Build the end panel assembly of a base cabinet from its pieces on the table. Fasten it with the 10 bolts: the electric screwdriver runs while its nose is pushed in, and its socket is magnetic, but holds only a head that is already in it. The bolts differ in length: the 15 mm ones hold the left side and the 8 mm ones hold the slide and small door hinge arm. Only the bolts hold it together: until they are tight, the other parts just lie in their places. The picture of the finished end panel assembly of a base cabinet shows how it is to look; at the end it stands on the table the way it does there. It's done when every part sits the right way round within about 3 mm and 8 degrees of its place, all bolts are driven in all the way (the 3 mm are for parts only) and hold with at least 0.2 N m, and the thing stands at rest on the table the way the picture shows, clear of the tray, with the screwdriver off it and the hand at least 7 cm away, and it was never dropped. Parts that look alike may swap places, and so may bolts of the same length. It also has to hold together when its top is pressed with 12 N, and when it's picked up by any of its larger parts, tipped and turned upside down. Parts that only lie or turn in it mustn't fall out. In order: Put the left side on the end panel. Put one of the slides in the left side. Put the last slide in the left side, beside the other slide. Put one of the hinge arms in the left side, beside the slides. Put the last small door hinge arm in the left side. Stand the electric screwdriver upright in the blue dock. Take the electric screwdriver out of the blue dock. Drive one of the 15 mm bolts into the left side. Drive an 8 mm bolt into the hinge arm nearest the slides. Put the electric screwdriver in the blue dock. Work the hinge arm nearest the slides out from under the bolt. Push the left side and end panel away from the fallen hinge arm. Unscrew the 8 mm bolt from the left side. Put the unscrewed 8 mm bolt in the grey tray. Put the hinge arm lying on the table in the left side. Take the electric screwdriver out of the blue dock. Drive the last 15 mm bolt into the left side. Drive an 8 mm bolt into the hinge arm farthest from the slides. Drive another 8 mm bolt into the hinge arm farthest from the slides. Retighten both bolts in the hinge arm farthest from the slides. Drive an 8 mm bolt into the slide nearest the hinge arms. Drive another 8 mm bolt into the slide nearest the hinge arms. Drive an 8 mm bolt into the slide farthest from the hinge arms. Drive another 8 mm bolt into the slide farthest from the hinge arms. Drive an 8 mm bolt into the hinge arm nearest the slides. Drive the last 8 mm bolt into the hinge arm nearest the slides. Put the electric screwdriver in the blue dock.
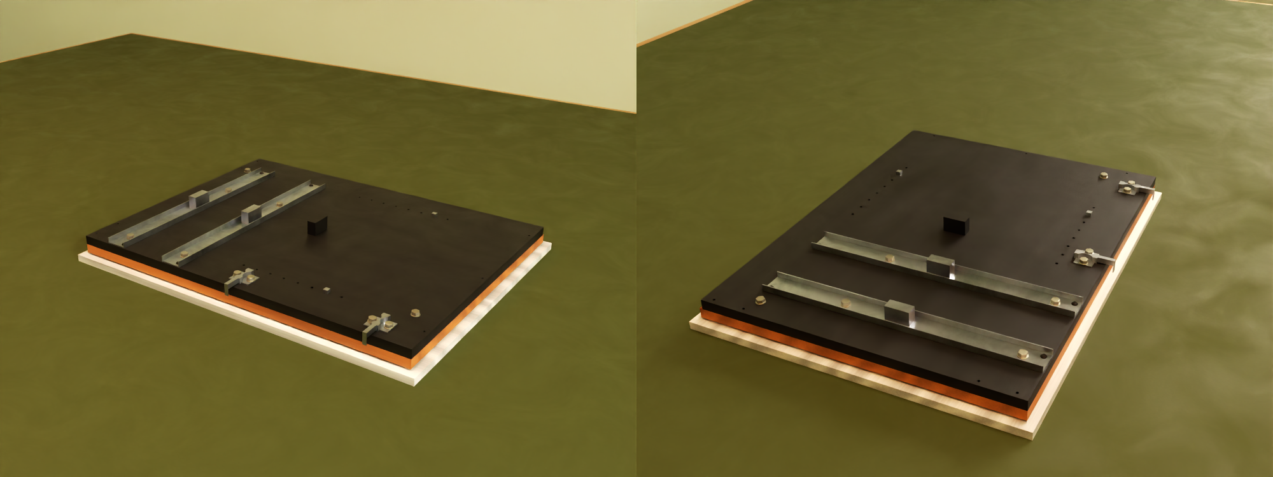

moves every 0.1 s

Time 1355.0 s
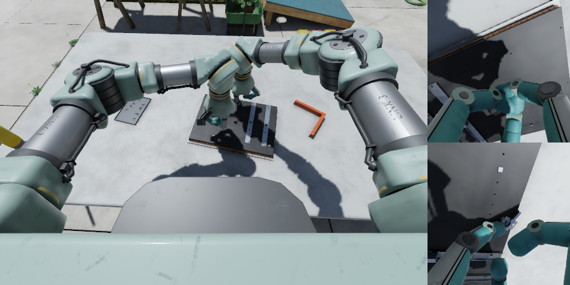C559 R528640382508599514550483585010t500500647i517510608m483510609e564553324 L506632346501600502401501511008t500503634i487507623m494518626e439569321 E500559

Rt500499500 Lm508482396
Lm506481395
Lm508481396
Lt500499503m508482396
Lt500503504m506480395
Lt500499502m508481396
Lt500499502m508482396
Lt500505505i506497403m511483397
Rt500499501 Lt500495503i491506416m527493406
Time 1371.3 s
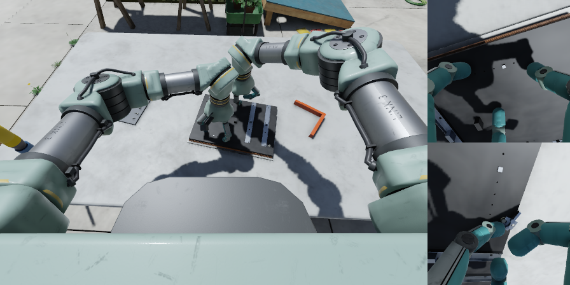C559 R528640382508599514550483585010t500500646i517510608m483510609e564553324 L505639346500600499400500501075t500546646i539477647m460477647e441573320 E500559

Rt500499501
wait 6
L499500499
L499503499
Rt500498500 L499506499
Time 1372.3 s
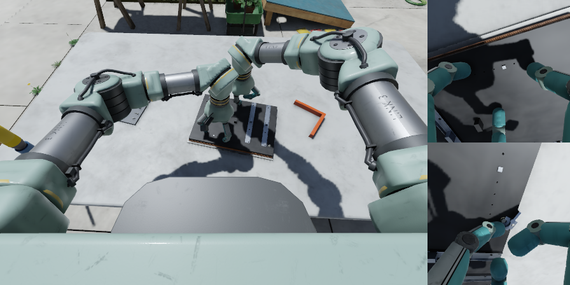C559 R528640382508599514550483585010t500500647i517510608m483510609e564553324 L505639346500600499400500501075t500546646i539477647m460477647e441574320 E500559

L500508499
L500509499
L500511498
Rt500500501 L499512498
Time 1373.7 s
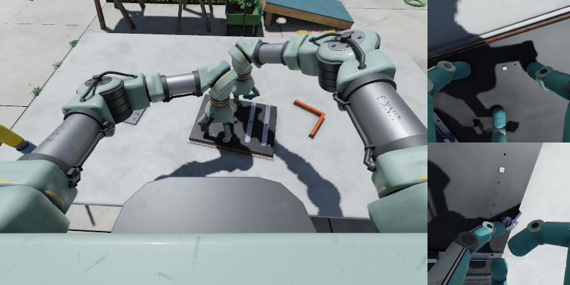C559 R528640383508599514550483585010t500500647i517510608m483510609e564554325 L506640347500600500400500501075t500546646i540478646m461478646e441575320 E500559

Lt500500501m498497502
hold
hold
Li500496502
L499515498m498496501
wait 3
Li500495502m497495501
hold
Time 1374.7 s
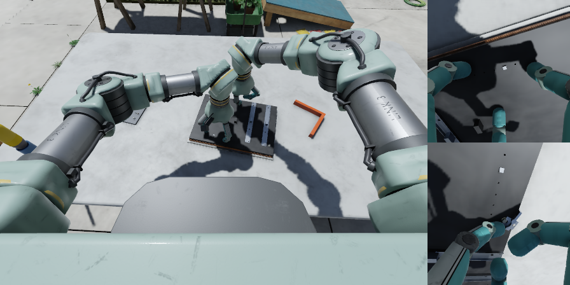C559 R528640383508599514550483585010t500500647i517510608m483510609e564554325 L506640347501600499400501501075t500546647i540478646m461478646e441575320 E500559

hold
hold
Lm498497501
Le502504498
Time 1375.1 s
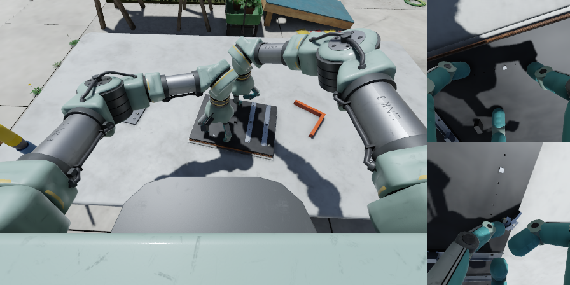C559 R528640383508599514550483585010t500500647i517510608m483510609e564553325 L506640347501600499400501501076t500546647i540477647m460477647e441575320 E500559

hold
hold
L498516498500499501500i499497501
R500499501
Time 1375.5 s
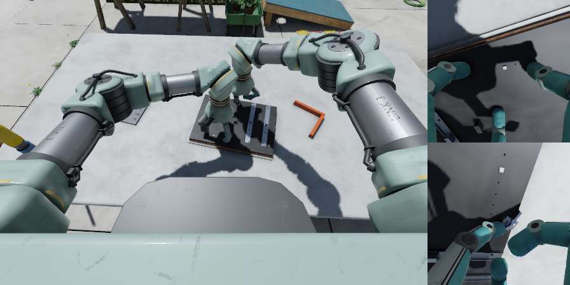C559 R528641383508599514550483585010t500500647i517510608m483510609e564554325 L506641347501600499400501501076t500546647i540477647m460477647e441574321 E500559

hold
R500499502 Lt500501500
hold
hold
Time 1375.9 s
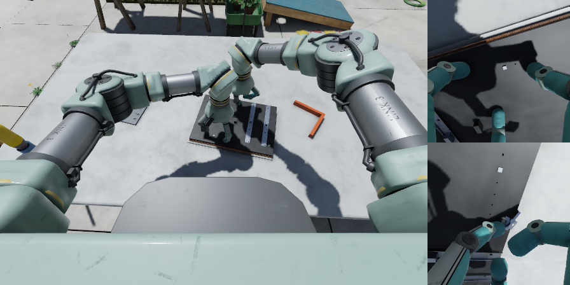C559 R528640384508599514550483585010t500500647i517510608m483510609e563554325 L506641347501600500400501501077t500546647i540477646m460476646e441574321 E500559

Lm498498501
R500499500
hold
hold
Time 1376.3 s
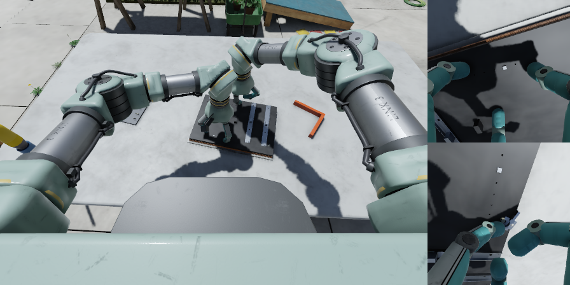C559 R528640384508599514550483585010t500500647i517510608m483510609e563554325 L506641347501600499400501501077t500546646i540477646m460476646e441574321 E500559

Rt500500499 Li498498501
Li498498502m499499502
hold
hold
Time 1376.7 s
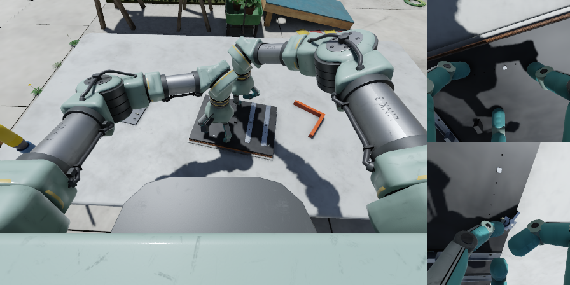C559 R528640384508599514550483585011t500499647i517510608m483510609e563554325 L506641347501600500400501501077t500546646i540477646m460477647e441574321 E500559

hold
hold
R500499500t500502499
Lt500500501
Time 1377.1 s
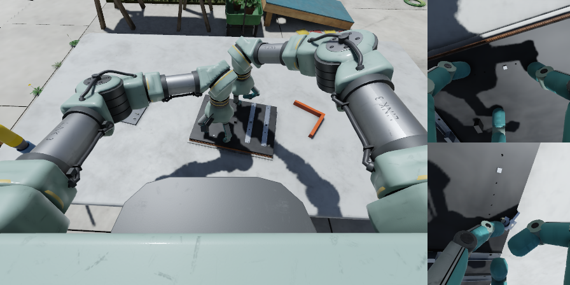C559 R528640384508599514550483585011t500499647i517510608m483510609e563554325 L506641347501600500400501501077t500547646i540477647m460477647e441574321 E500559

Lm499499501
Lt500499500
Li498498501
Lt500499500
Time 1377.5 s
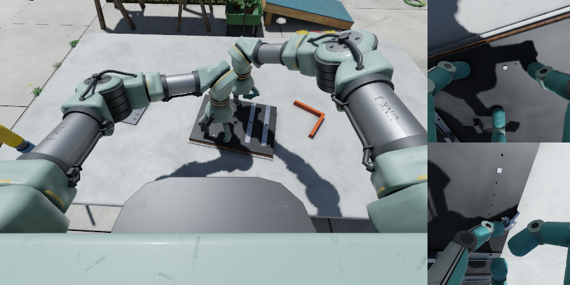C559 R528640384508599514550483585011t500499647i517510608m483510609e563554325 L506641347501600500400501501076t500546647i540477647m460477647e441574321 E500559

Rt500503499
hold
hold
L498515497
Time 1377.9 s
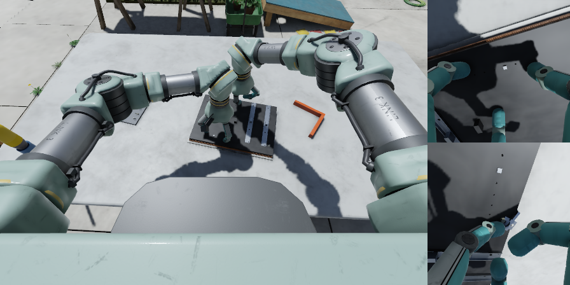C559 R528640384508599514550483585010t500500647i517510608m483510609e563554325 L506641347501600500400501501077t500546646i540477647m460477647e441574321 E500559

Rt500502499
hold
hold
hold
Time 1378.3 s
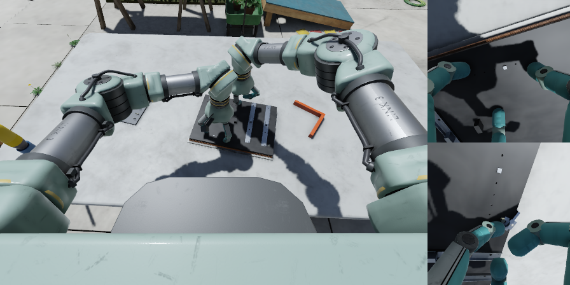C559 R528640384508599514550483585010t500500647i517510608m483510609e563554325 L506641347501600500400501501077t500546646i540477647m460477647e441574321 E500559

hold
Lt500499501
hold
Li498499501
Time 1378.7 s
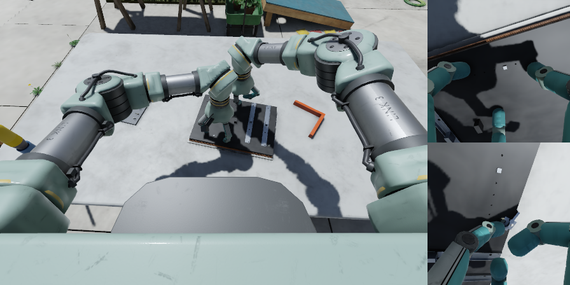C559 R528640384508599514550483585010t500500647i517510608m483510609e563554325 L506641347501600500400501501076t500546647i540477647m460477647e441574321 E500559

Lm500500501
hold
Lm500500501
Lm500499500
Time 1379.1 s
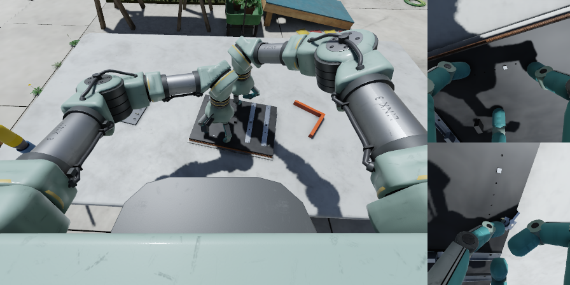C559 R528640384508599514550483585010t500500647i517510608m483510609e563554325 L506641347500600500400500501076t500546647i540477646m460477647e441574321 E500559

Lm500499500
Lm500500501
Lt500499500m500500501
hold
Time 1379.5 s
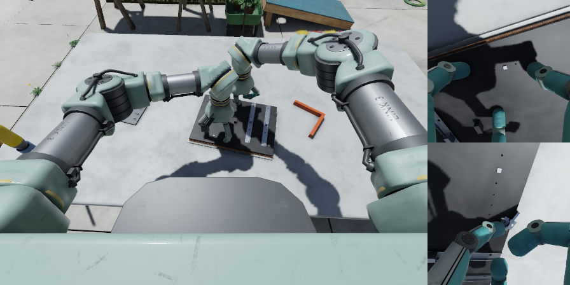C559 R528640384508599514550483585010t500500647i517510608m483510609e563554325 L506641347500600500400500501077t500546647i540477646m460477646e442574321 E500559

hold
Lt500498500
Li497499501
hold
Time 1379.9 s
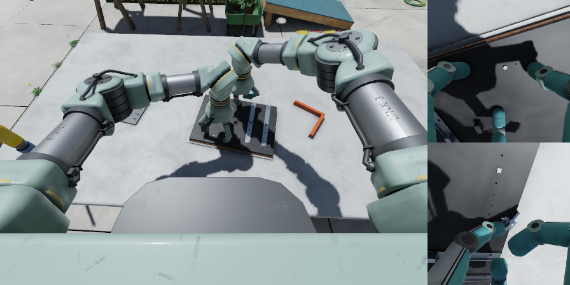C559 R528640384508599514550483585010t500500647i517510608m483510609e563554325 L506641347501600500400501501077t500546647i540477646m460477646e441574321 E500559

hold
Lm501500500
Lm501500501
hold
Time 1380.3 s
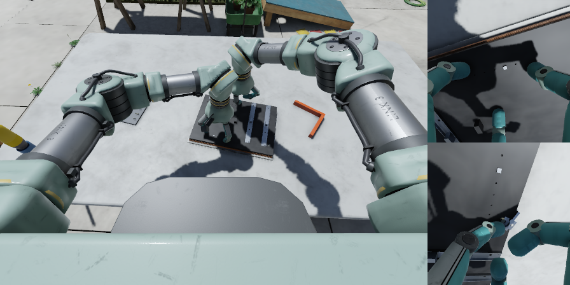C559 R528640384508599514550483585010t500500647i517510608m483510609e563554325 L506641347501600500400501501077t500546646i540477646m460477646e441574321 E500559

Rt500502498 Li497500502
hold
L498516498
hold
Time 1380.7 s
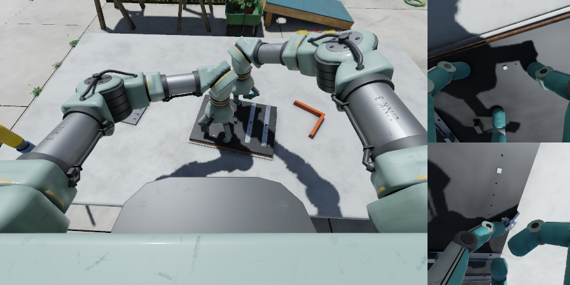C559 R528641384508599514550483585010t500500646i517510608m483510609e563554325 L506641347501600499400501501076t500546647i540477646m460477646e441574320 E500559

Rt500502499
Lm501500501
L497516497
Rt500499501 Lm502500501
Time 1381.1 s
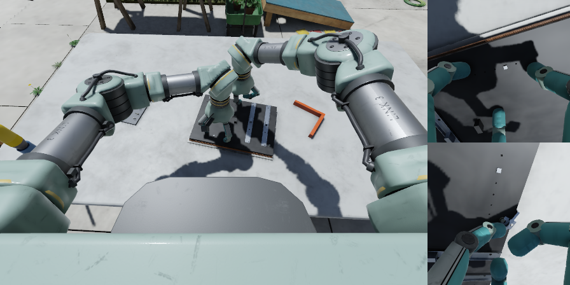C559 R528640384508599515550483585011t500502645i517510608m483510609e563554325 L506641347501600499400501501076t500546646i540477646m460477646e441574321 E500559

hold
hold
hold
hold
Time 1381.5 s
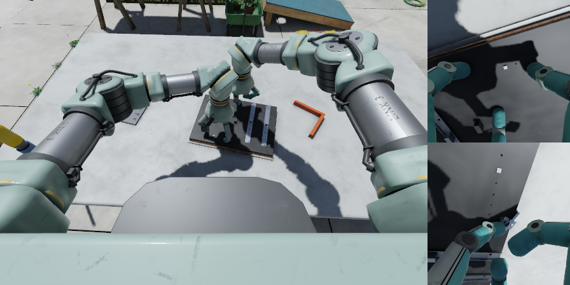C559 R528640384508599514550483585010t500500646i517510608m483510609e563554325 L506641347501600499400501501076t500546646i540477646m460477647e441574321 E500559

hold
R500499500
R500498500
R500497500
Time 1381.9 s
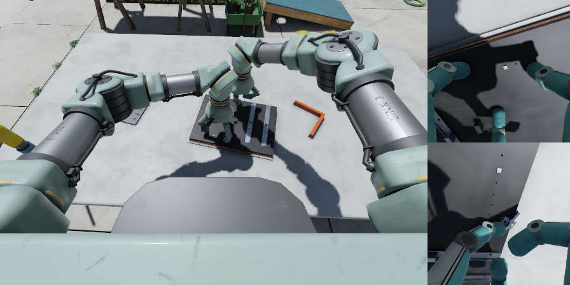C559 R528640384508599514550483585010t500500646i517510608m483510609e563554325 L506641347501600499400501501076t500546646i540477646m460477647e441574321 E500559

hold
hold
hold
hold
Lt500498501
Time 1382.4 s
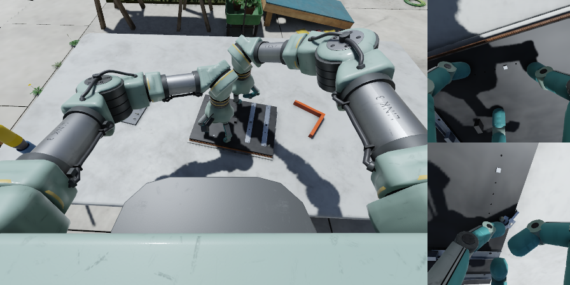C559 R528640384508599514550483585010t500500646i517510608m483510609e563553325 L506641347501600499400501501076t500546646i540477646m460477647e441574321 E500559

hold
hold
hold
Li498501501
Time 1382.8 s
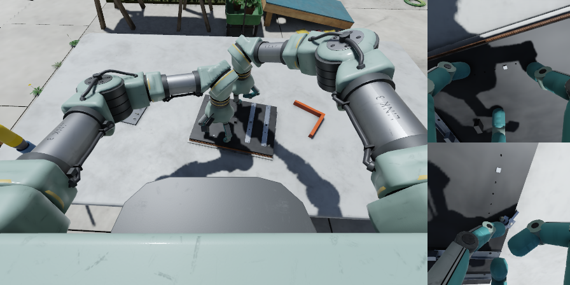C559 R528640384508599514550483585010t500500646i517510608m483510609e563553325 L506641347501600499400501501076t500546647i540477647m460477647e442574321 E500559

Lt500499500m502501501
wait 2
Lm503501501
R500499500
R499499501
hold
R499499502
hold
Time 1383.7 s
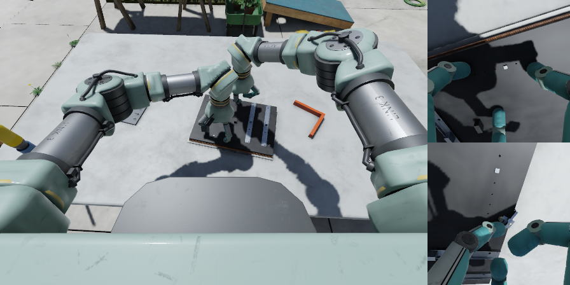C559 R527640384508599514550483585010t500500646i517510608m483510609e563554325 L506641347501600500400501501076t500546647i540477646m460477647e441574321 E500559

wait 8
Lm503500500
Li497500502
R501501501
R502502503
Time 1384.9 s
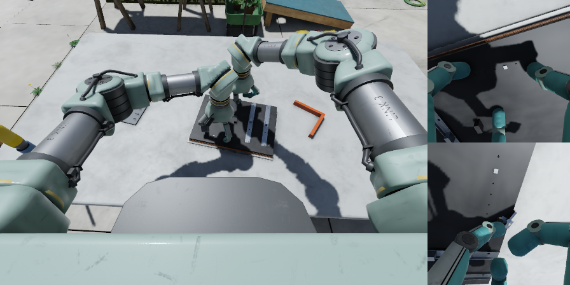C559 R527640384508599514550483585010t500500646i517510608m483510609e563554325 L506641347501600499400501501076t500546647i540477646m460477646e441574321 E500559

R503504504
R504504505
R504505505 Lm503501501
hold
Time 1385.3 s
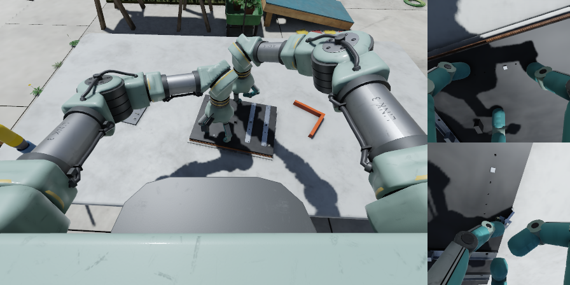C559 R528637387508599514551484585010t500499647i517510608m483510609e562552326 L506639349501600499400501501076t500545647i540476647m460477646e442572322 E500559

R503505503 Li498501501
L497517497
Li498502501
R504505503
